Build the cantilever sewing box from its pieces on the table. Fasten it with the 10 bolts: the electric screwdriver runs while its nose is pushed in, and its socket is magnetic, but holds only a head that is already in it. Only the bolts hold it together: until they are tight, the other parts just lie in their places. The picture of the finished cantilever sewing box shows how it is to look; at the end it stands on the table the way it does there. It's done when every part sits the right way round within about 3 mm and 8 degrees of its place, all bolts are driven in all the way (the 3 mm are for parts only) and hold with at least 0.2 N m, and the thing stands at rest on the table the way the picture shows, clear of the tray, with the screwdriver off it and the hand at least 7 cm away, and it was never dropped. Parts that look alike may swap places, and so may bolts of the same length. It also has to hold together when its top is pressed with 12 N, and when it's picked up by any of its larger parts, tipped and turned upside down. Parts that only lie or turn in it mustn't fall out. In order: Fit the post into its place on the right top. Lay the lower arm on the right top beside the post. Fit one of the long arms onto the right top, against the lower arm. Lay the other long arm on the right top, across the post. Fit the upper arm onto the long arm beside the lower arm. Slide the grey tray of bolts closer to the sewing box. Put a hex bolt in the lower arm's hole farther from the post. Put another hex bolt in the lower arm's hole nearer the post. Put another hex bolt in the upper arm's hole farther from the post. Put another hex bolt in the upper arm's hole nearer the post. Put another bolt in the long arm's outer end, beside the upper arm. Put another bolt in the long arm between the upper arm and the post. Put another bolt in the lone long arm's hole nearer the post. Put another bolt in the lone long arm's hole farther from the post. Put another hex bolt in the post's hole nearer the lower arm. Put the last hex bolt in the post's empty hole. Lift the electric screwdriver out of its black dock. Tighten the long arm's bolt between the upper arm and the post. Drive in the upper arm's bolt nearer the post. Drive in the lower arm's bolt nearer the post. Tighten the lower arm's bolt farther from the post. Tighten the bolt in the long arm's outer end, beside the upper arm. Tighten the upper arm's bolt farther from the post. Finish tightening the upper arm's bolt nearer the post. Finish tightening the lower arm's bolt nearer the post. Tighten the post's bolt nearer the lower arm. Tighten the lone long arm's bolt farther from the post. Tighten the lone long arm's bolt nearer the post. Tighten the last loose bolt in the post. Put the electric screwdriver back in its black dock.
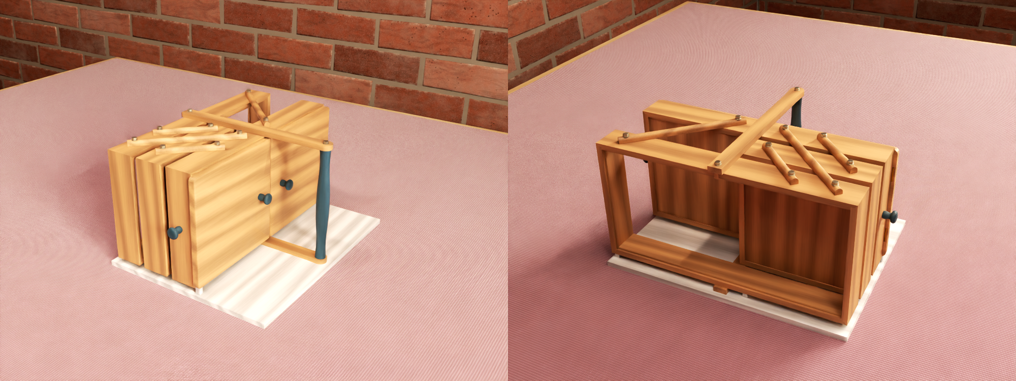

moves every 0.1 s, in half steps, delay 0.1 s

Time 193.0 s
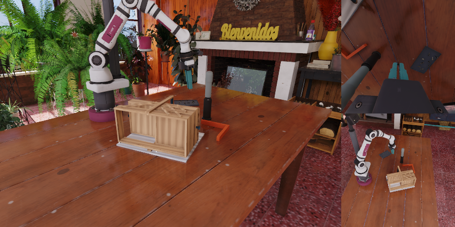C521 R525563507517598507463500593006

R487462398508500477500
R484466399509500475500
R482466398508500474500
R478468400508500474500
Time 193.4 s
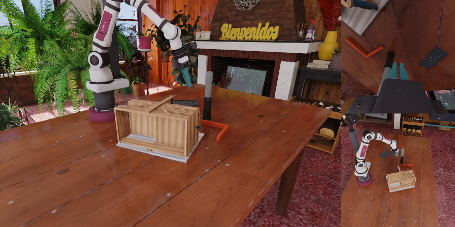C521 R522556486534593515463499593006

R473470402508500474500
R469472404508502474500
R465472404508502474500
R460472404509500473500
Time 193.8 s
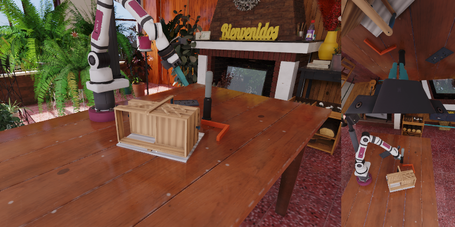C521 R516549466551584520464500593006

R458474405510500474500
R453478404511500472500
R448480406510500471500
R445482407510500471500
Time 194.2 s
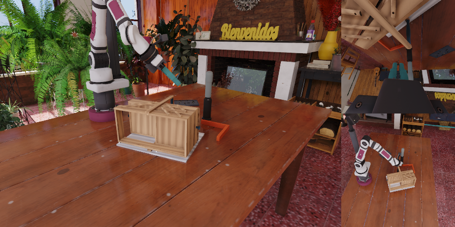C521 R507544447567570527463499593006

R441488409509500473500
R440494411510500474500
R439498413510500474500
R439504413511500472500
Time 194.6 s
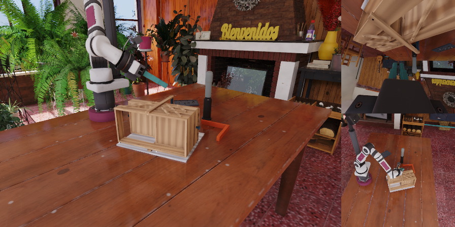C521 R495541428578553532463499593006

R448520413509502473500
R460536417507502479500
R479544433503502486500
R494544450502502492500
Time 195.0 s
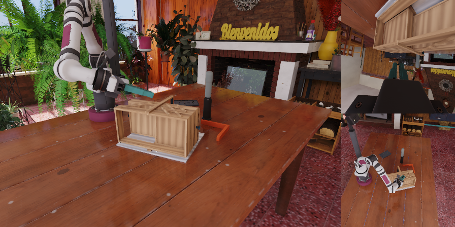C521 R485546411586537535463499593006

R502530471
hold
hold
hold
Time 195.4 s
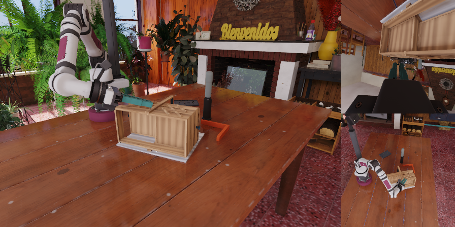C521 R485551406587535534463500593006

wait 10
R522500498
R548500497502500501500
R561500498503500502500
R557502498504502500500
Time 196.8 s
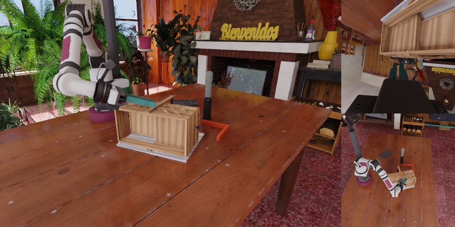C521 R489551406587535535463499593006

R543506497504502500500
R529510498504502500500
R514510499
R504510500
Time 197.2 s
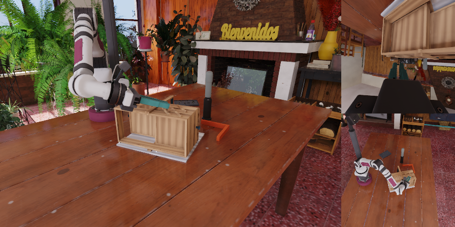C521 R499552406587535536463496593006

R500510500
R500510500
hold
hold
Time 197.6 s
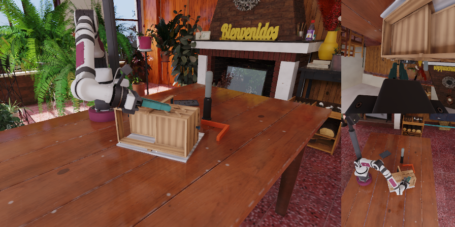C521 R499554406587534536464495593006

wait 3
R500502500
R500504500
R500506500
R500506500
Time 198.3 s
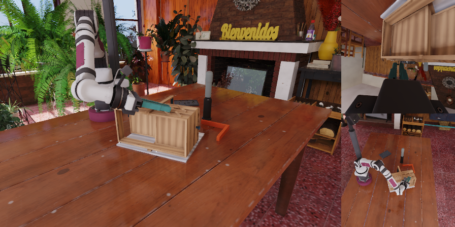C521 R499555406587534536464495593006

R500506500
R500504500
R500504500
hold
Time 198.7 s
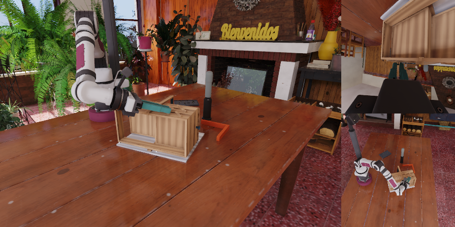C521 R499556406587534536464495593006

hold
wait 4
R499502502
hold
hold
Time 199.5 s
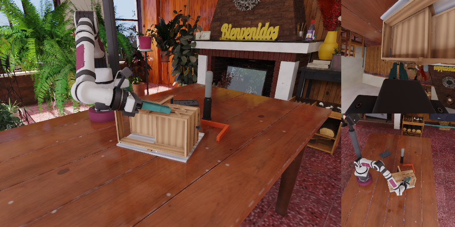C521 R499556406587534535464496593006

R500502500
hold
hold
R503502499
R502502501
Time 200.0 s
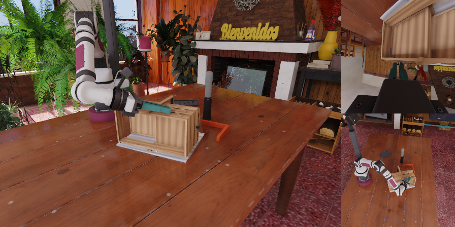C521 R499556406587534536464495593006

hold
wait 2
R499502502
hold
hold
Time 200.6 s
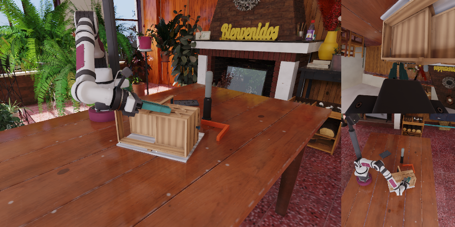C521 R499556406587534536464495593006

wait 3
R500500500
R500500500500500500500
hold
R500500500500500500515
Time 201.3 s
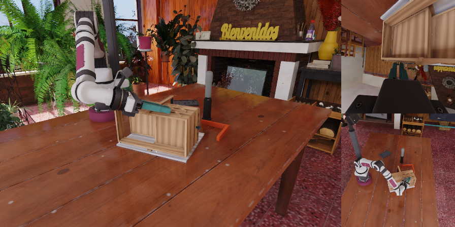C521 R499556406587534535464496593006

R500500500500500500508
hold
hold
hold
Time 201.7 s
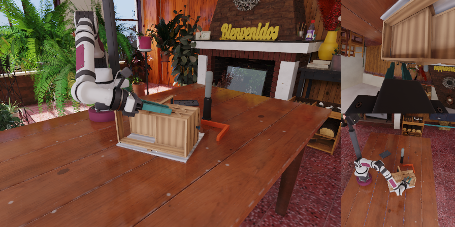C521 R499556406587534535464496593014

hold
R498496499
R492488498
R482480495
R466478487
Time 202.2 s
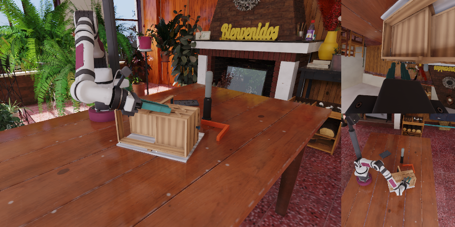C521 R499555405587534535464496593014

R454480481
R448482478
R454486481
R472494489
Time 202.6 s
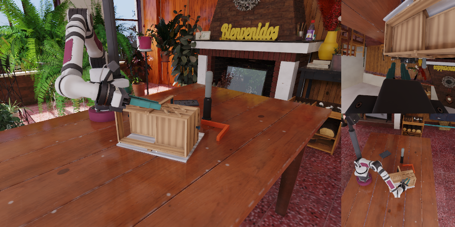C521 R490551402587534535464496593014

hold
R500500500
hold
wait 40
R503482511497496501500
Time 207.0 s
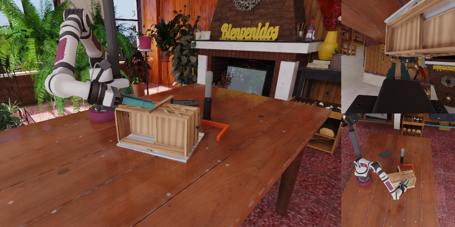C521 R486550401587534535464496593014

R508456526495492502500
R519450552486484504500
R525460577481476505497
R530474593477472503507
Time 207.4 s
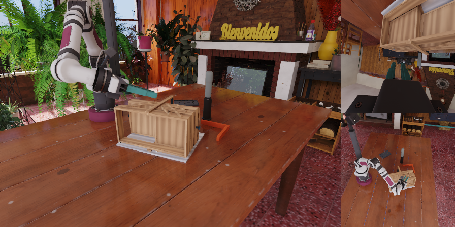C521 R489542408584538539457501590014

R533484599476468505500
R533494599476468505500
R532500597476468505500
R531506596476468505500
